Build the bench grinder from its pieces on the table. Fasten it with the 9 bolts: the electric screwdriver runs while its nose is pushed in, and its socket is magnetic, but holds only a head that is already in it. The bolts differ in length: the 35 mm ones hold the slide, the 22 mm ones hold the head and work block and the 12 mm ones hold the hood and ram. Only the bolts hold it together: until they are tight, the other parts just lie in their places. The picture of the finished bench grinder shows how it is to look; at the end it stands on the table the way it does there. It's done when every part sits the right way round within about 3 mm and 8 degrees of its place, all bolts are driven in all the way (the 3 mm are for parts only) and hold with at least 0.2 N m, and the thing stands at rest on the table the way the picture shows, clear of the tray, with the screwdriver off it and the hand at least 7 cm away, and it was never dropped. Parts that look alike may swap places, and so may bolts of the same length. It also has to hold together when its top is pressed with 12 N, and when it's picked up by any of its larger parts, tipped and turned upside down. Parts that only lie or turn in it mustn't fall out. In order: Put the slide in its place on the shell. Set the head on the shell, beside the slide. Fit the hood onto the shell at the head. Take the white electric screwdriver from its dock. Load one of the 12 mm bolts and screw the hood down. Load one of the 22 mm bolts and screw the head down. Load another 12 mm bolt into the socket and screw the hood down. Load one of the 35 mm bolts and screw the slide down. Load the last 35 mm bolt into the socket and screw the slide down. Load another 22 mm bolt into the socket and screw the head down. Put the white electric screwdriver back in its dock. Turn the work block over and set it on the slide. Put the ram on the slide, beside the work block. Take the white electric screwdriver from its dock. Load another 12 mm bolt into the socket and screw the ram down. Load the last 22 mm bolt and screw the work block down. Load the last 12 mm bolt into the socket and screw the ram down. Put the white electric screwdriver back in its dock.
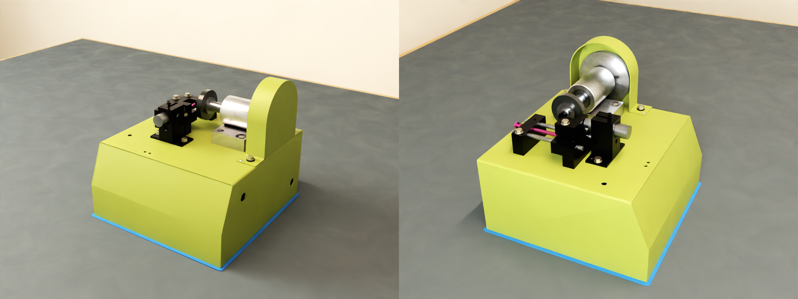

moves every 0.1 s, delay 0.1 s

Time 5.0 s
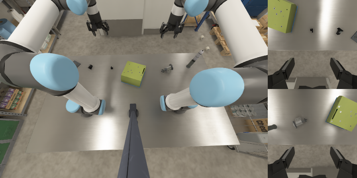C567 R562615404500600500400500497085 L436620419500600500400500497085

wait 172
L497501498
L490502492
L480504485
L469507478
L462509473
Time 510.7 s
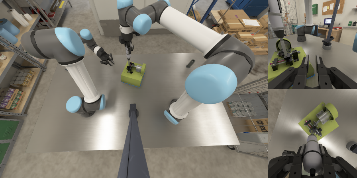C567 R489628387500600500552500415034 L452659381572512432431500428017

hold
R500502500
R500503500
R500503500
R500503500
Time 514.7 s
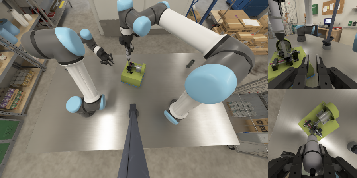C567 R489631387500600500552500415034 L452659381572512432431500428017

R500504500
hold
R500505500
hold
R500504500
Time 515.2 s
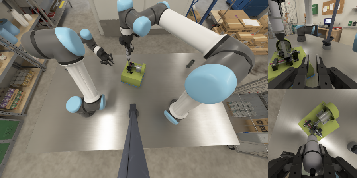C567 R489631387500600500552500415034 L452659381572512432431500428017

hold
hold
hold
hold
hold
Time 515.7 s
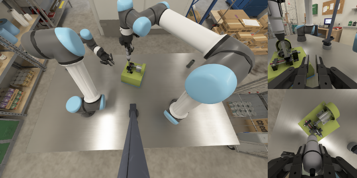C567 R489631387500600500553500415034 L452659381572512432431500428017

hold
hold
R500505500
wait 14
R501502500
R501498500
R500494499
R500491499
R500489500
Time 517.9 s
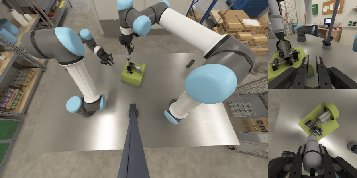C567 R489630387500600500552500415034 L452659381572512432431500428017

hold
hold
hold
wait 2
L499500500500500500496
R500492500 L492502502502501501500
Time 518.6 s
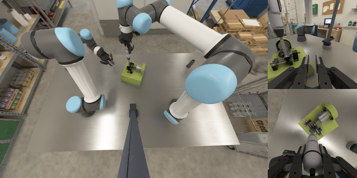C567 R489628387500600500552500415034 L452659381572512431431500428017

R500483500 L482505506506503503500
R500476500 L471508510510504505506
R500474500 L463510511512506506500
R500477500 L457512513514507507500
R500482500 L454513515515507507500
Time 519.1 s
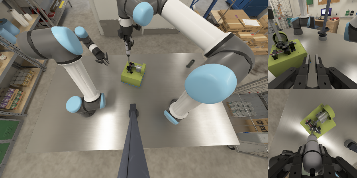C567 R489617387500600500552500415034 L437663386565528430426506433013

R500490500 L452514516515507507500
R500496500 L451514515516508508500
L450513516516508509500
L451513517516508508500
L451513516516508508500
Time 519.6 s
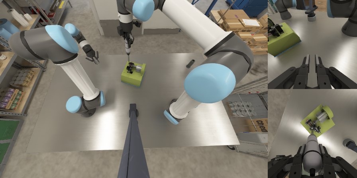C567 R489614387500600500552500415034 L410670395551556435417513446013

L451513516516507508500
L452513516515507508500
L451513516515508509500
L450513516516508509500
L450513517517508508500
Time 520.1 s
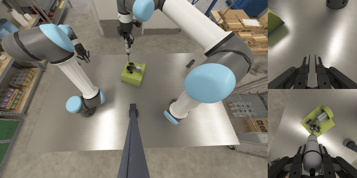C567 R489614387500600500552500415034 L384677403534578448409514461013

L450513518516507508500
L452512517516507509500
L451513516516508509500
L451512516516508508500
L451513517516507508500
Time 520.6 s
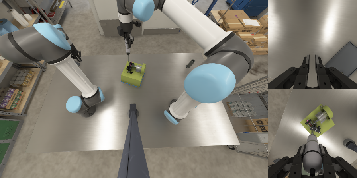C567 R489614387500600500552500415034 L354685414515595472403510479013

L452513517516507509500
L454515516515507508500
L458517515514506507500
L469520511511505506500
L478523507508503504500
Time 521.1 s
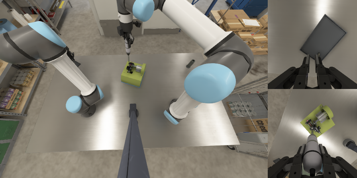C567 R489614387500600500552500415034 L332692421503600494400502491013

L489522504505502503500
L496518502
L500511501
hold
L500500500
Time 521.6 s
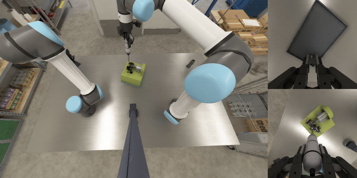C567 R489614387500600500552500415034 L328701423500600499400499493013

hold
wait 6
L500501500500500499500
L501502500501500498500
L501503500501501497500
L500503500501501497500
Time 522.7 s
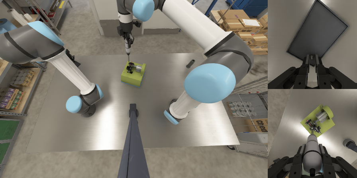C567 R489614387500600500552500415034 L328702423501600500400501493013

L500504500500501498500
L500503500
L500503500
L500503500
L500504500
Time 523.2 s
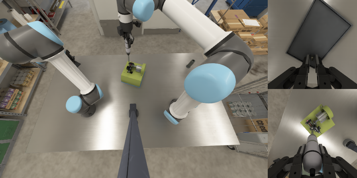C567 R489614387500600500552500415034 L328703423504600500400504495013

L500504500
L500504500
L500504500
hold
L500500500
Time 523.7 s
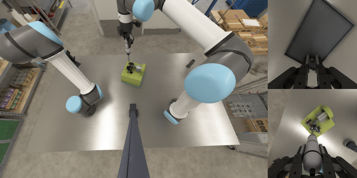C567 R489614387500600500552500415034 L328705423504600500400504495013

hold
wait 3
L500500500500500500495
hold
hold
L500500500500500500497
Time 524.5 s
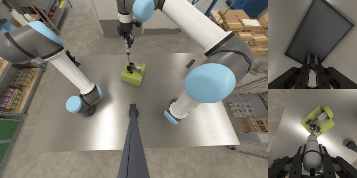C567 R489614387500600500552500415034 L328705423504600500400504495008

hold
hold
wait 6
L501498499
L502493496
L503494495
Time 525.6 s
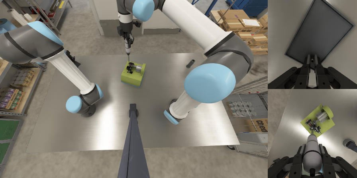C567 R489614387500600500552500415034 L328704422504600500400504495008

L502502496
L502507497
hold
L500501500
hold
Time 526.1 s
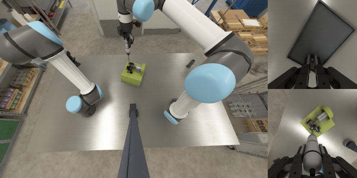C567 R489614387500600500552500415034 L329705421504600500400504495008

hold
L500500500500500500507
hold
hold
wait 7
L500498501
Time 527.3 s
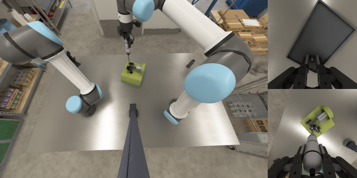C567 R489614387500600500552500415034 L329705421504600500400504495015

L500492502
L500488504500500501494
L500491508500500503500
L501497511499501503500
L501500507499500502500
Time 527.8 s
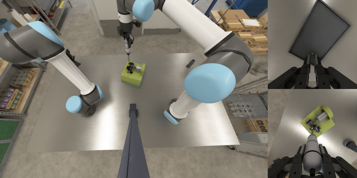C567 R489614387500600500552500415034 L329701423501600500400501495009

L500500502500500501500
hold
hold
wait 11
L500501501500499500500
L499502501500498498500
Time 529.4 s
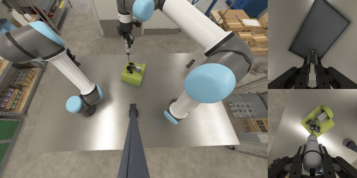C567 R489614387500600500552500415034 L329701425500600500400500495009

L499503500500497497500
L499503500500496497500
L499503500500497498500
L499504500
L500504500
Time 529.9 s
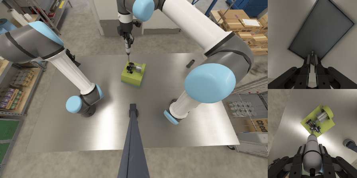C567 R489614387500600500552500415034 L329703425504600500401504490009

L500504500
L500503500
L500503500
L500503500
L500504500
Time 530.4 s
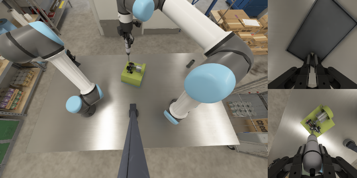C567 R489614387500600500552500415034 L329705425504600500401504490009

L500500500
hold
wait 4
L500500500500500500491
hold
hold
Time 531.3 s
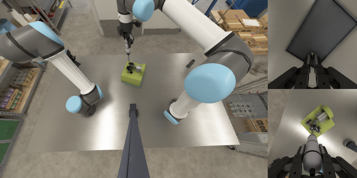C567 R489614387500600500552500415034 L329705425504600500401504490003

hold
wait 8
R496498499 L500495500
R488495497 L501485500
R477492495 L508476498498499499500
R468489492 L521471493494497497500
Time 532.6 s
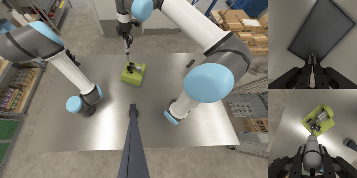C567 R485613386500600500552500415034 L329701425504600500401504490002

R462487491 L533471488490495495500
R459485490 L542477485487495494500
R458486490 L548483483485494493500
R461488490 L550485483484493493500
R467492492 L550486482484493492500
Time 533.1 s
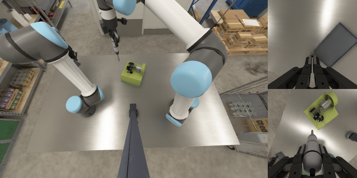C567 R466606382500600500552500415034 L347689418512598483402509481003

R475499495 L549487483485493492500
R483505497 L550487483485493492500
R493510499 L549487483485494492500
R498509499 L550486482484493492500
L549486482485493492500
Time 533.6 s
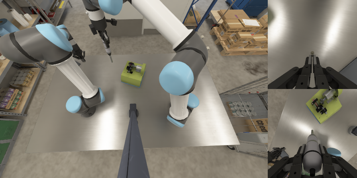C567 R454607379500600500552500415034 L374682409527588460407513466003

R501499500500500500500 L549485483485493492500
L550485483485493492500
L550486483485493492500
L550487484485493492500
L550487484484493492500
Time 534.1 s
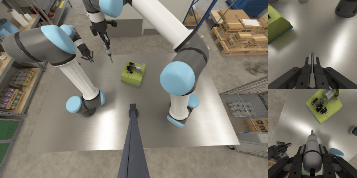C567 R454608379500600500552500415034 L404673398545568442415513449003

L550487483485493492500
L549486483485493493500
L549485484485492493500
L548486484485492492500
L545487485487493493500
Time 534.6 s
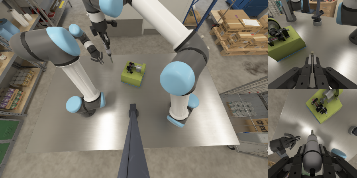C567 R454608379500600500552500415034 L431665389560544433423507436003

L541488487488494494500
L534490489489495495500
L526492491491495495500
L519494493494496496500
L513496495496498498500
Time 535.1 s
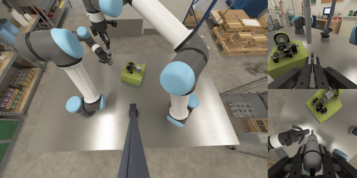C567 R454608379500600500552500415034 L448660383569526432429501429003

hold
hold
L500500501
hold
hold
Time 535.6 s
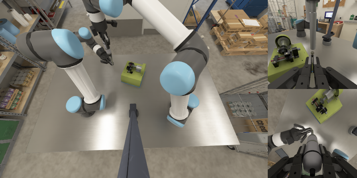C567 R454608379500600500552500415034 L452659382570523432431500428003

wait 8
R500500500
R499501501
R499503501
R500504501
R500503501
hold
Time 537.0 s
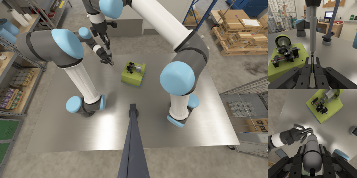C567 R454610379500600500552500415034 L452659382570523432431500428003

hold
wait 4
R500501500
R500501500500515500500
R501501499500538500500
R501500499500552500500 L500499500
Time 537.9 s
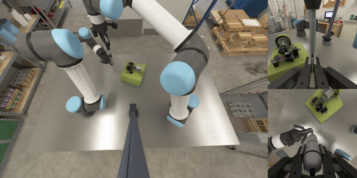C567 R454611380500600500544500410034 L452659382570523432431500428003

R500500499500556500500
R499499499500557500500
R499499499500556500500
R499499500499525500500
R499499501499480500500
